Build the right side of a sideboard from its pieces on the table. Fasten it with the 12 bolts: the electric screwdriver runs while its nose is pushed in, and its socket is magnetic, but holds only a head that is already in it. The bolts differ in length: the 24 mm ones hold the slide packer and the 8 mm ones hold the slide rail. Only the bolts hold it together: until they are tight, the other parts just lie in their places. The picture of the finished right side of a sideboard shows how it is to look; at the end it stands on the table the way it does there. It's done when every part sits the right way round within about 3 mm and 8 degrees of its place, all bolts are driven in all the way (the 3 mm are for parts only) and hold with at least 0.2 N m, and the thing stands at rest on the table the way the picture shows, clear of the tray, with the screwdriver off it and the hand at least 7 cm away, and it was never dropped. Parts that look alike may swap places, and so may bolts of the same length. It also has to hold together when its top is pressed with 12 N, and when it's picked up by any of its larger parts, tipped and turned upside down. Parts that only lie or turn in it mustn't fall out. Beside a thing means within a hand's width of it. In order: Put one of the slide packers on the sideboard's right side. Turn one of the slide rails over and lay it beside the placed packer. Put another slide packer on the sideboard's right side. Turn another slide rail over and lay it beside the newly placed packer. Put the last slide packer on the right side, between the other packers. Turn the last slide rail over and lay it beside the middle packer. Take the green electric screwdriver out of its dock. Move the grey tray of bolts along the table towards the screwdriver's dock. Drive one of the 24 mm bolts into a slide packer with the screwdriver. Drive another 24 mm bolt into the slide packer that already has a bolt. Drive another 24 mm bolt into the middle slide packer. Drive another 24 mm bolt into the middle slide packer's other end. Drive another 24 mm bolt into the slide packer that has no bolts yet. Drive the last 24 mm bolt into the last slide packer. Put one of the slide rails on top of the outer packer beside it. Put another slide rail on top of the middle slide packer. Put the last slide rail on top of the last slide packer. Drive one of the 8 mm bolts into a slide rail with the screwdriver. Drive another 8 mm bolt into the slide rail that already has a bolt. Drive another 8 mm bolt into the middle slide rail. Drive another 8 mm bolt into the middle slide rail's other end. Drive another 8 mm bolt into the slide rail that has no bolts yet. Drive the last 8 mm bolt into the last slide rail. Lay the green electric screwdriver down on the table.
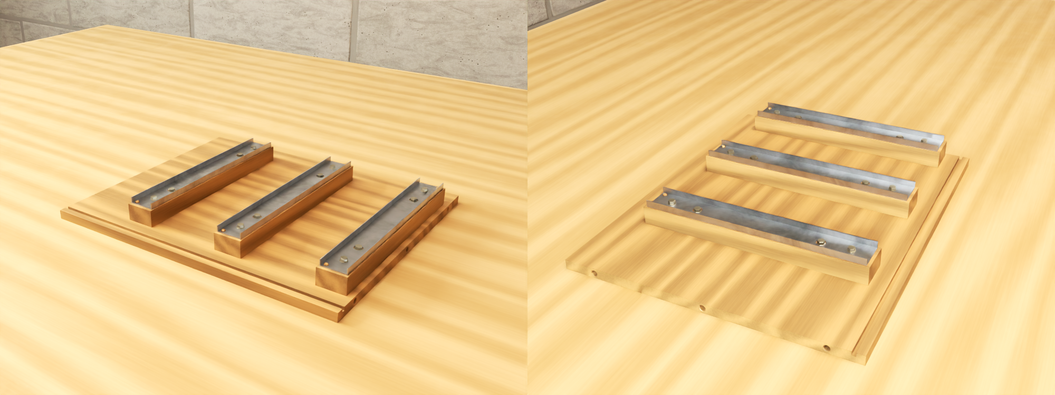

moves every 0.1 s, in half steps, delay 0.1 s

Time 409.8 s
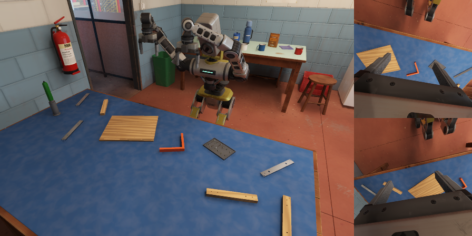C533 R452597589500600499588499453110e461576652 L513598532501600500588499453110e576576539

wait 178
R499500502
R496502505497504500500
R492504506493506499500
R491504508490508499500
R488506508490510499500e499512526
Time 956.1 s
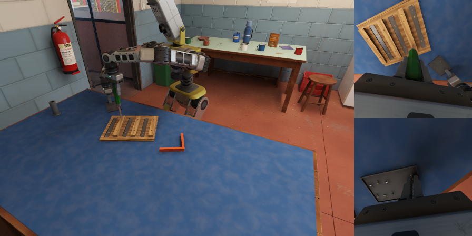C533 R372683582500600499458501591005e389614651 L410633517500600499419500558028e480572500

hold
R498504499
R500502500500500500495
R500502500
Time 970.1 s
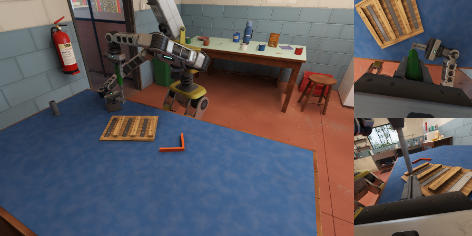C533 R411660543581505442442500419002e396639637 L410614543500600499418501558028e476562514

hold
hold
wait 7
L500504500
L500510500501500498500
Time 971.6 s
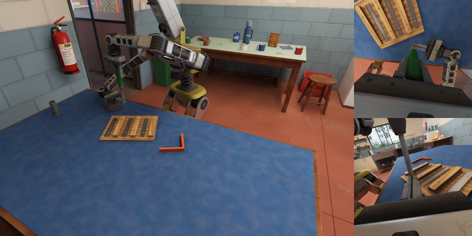C533 R411661543581505442442500419002e396639638 L410617543501600500418501558028e475563513

L504500498
L504500501
L502500504
L498502506
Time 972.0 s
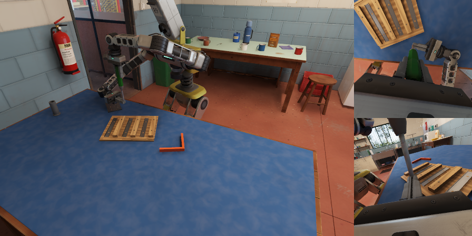C533 R411661543581505442442500418002e396639638 L410616543500600500418500558028e476563513

L496502502
L498500496
L504500495502500501500
L507500498
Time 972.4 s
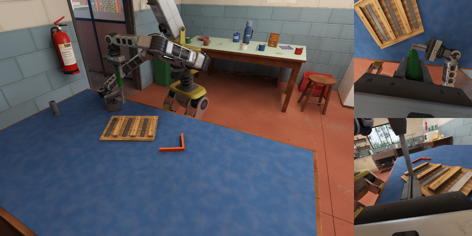C533 R411661543581505442442500419002e396639638 L410617543501600500418501558028e475563514

L503500505
L499500507498506499500
L497502503500520500500
L498502499501532498500
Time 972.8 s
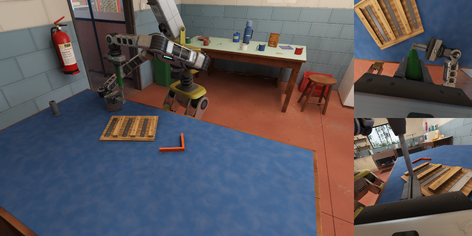C533 R411660543581505442442500419002e396639638 L410616544500600499423501563028e476563513

L500502497501536498500
L501502498500538500500
L501502498502538501500
L501502498500538500500
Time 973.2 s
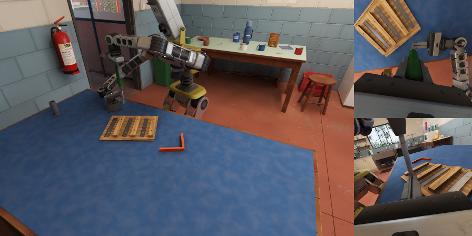C533 R411660543581505442442500419002e396639637 L410617543500600499441501580028e475564513

L500500500500536500500
L499500502500536500500
L500500500500538500500
L500500500500538500500
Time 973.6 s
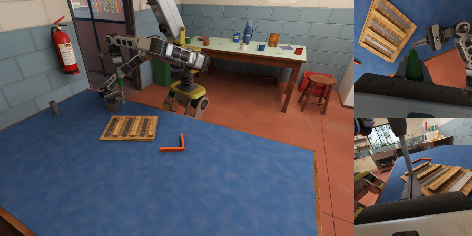C533 R411660543581505442442500419002e396639638 L410617543500600499465501594028e475566512

L500500500500538500500
L500500500500536500500
L502500501500536500500
L502500501500538500500
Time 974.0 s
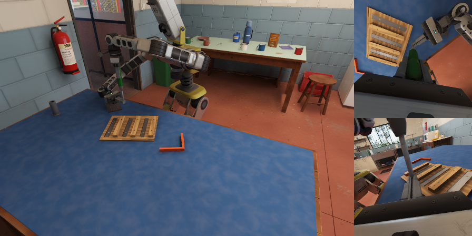C533 R411660543581505442442500419002e396639638 L410617543500600500493500600028e474567511

L500500500500538500500
L500500500500532500500
L500500500500518500500
hold
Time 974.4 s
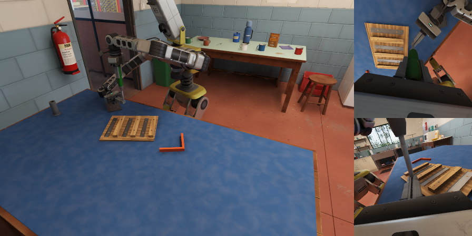C533 R411660543581505442442500419002e396639638 L410617543500600500519500598028e474568511

hold
hold
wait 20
R500500500500500500514
R500500500500500500510
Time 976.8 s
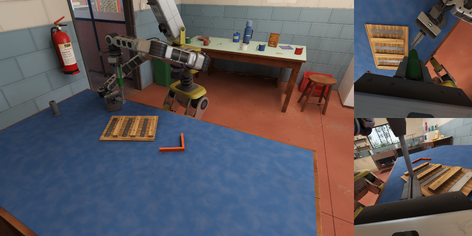C533 R411660543581505442442500419002e396639638 L410617543500600500520500598028e474568511

hold
hold
R499500502
R485500511
R469498524503500503500
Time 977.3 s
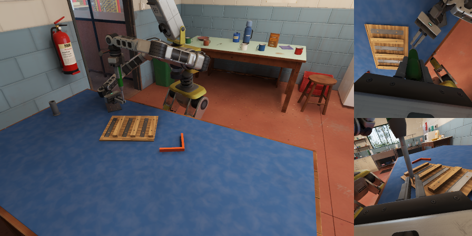C533 R411660543581505442442500419012e396639637 L410617543500600500520500598028e474568511

R455494535514504517500
R445490543528508535500 L501498498
R444488547536512544500 L500500482
R445488545539514547500 L500504460
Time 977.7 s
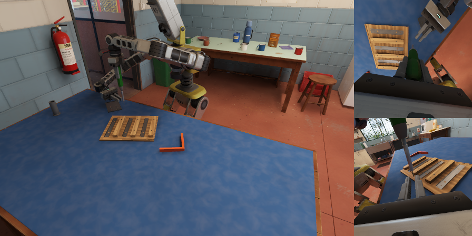C533 R402659550578522441439501420012e393631644 L410617543500600500520500598028e474568511

R444488544541512548500 L497508432
R444486547542512546500 L499512412
R453486539533510539500 L498514401
R467490527524508528500 L499514399
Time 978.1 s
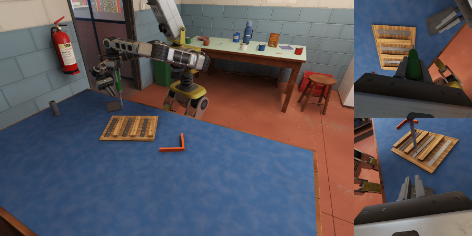C533 R388656561554567449431501428012e390614654 L410620527500600500520500598028e478571502

R483496514514504514500 L501514401
R495498506 L501514401
L498512401
L497512405
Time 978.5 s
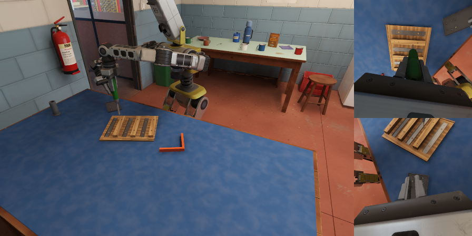C533 R385655564545576454429500430012e390612655 L410623507500600500520500598028e481574498

L497510421
L498506441
L499502470
R500500500
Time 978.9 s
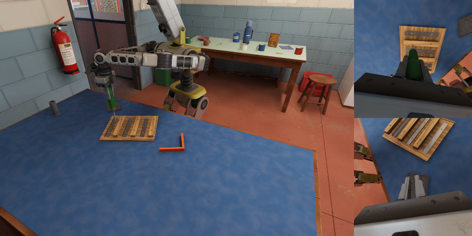C533 R385655564546576454429500430012e390612655 L409625490500600500520500598028e481578496

L500498500
hold
hold
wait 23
L499506502
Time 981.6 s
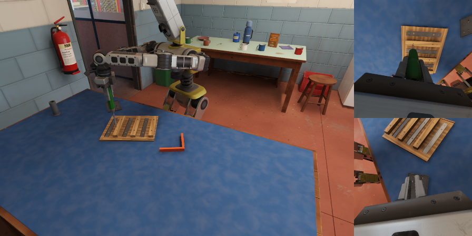C533 R385655564546576454429500430012e390612655 L409626489500600500520500598028e481578496

L497514503
L497518500
L498516499
L500512500
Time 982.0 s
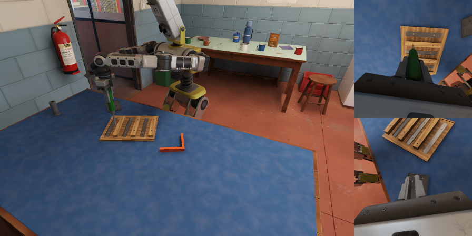C533 R385655564546576454429500430012e390612655 L409629489500600500520500598028e480579496

L502508501
L500506500
L501504498
L500504500
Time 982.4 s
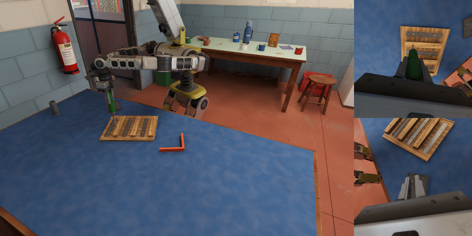C533 R385655564546576454429500430012e390612655 L409631489500600500520500598028e480581496

L500506500
L500508500
L502506501
hold
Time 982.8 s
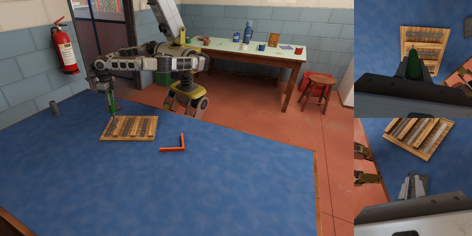C533 R385655564546576454429500430012e390612655 L409633489500600500520500598028e481581495

L500500500
hold
hold
hold
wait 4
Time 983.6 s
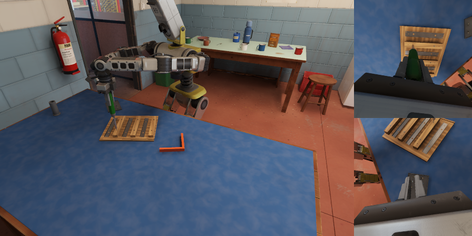C533 R385655564546576454429500430012e390612655 L409633489500600500520500598028e481582495

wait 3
L500500500
L500504500
L502510501
L502512501
L500510500
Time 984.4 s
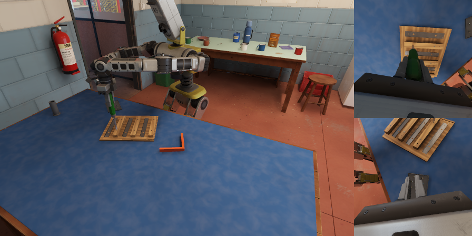C533 R385655564546576454429500430012e390612655 L409635489500600500520500598028e481582495

L500510500
L500514500
L500514500
L500514500
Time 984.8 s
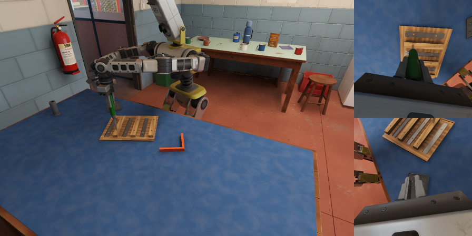C533 R385655564546576454429500430012e390612655 L409636489500600500520500598028e481583495

hold
hold
hold
L500512500
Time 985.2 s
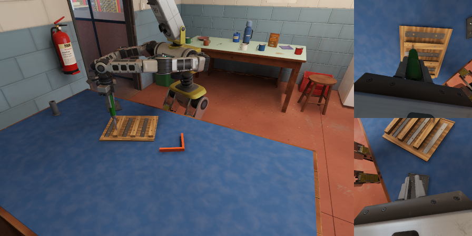C533 R385655564546576454429500430012e390612655 L409636489500600500520500598028e481583495

hold
hold
hold
hold
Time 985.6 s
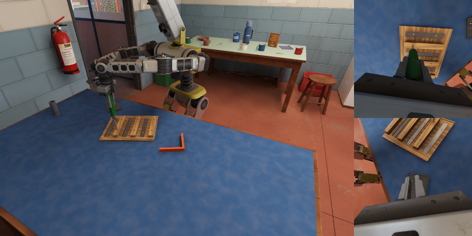C533 R385655564546576454429500430012e390612655 L409637489500600500520500598028e481583494

hold
hold
L498512499
hold
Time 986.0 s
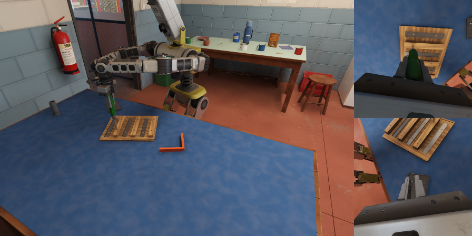C533 R385655564546576454429500430012e390612655 L409637489500600500520500598028e481583494

hold
hold
hold
L500512500
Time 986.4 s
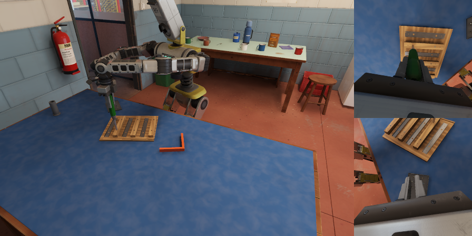C533 R385655564546576454429500430012e390612655 L409637489500600500519500598028e481583495

hold
hold
hold
hold
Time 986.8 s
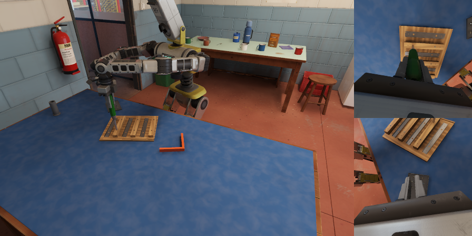C533 R385655564546576454429500430012e390612655 L409637489500600500520500598028e481584495

hold
hold
L500512500
hold
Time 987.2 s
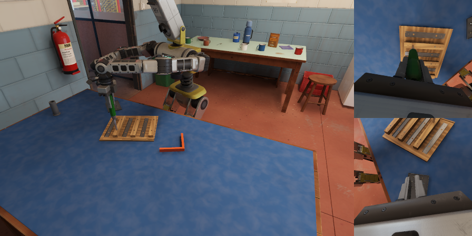C533 R385655564546576454429500430012e390612655 L409637489500600500520500598028e481584494

hold
hold
hold
L500512500
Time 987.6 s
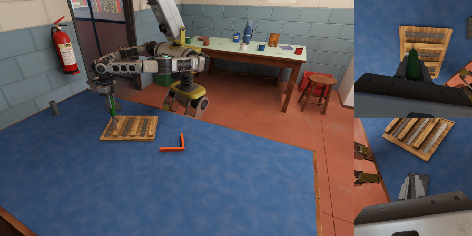C533 R385655564546576454429500430012e390612655 L409637489500600500520500598028e481584494

hold
hold
hold
hold
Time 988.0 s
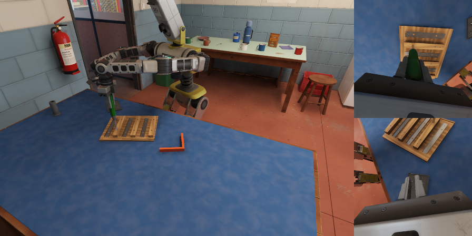C533 R385655564546576454429500430012e390612655 L409637489500600500520500598028e481584494

L500512500
hold
hold
hold
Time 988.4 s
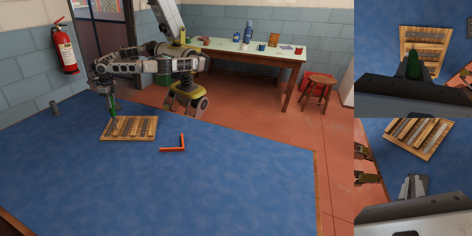C533 R385655564546576454429500430012e390612655 L409637489500600499520501598028e481584494

hold
L500512500
hold
hold
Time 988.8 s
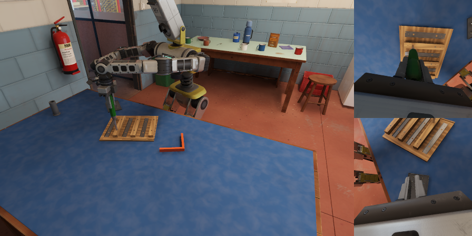C533 R385655564546576454429500430012e390612655 L409638489500600499520501598028e481584494

hold
hold
hold
L500512500
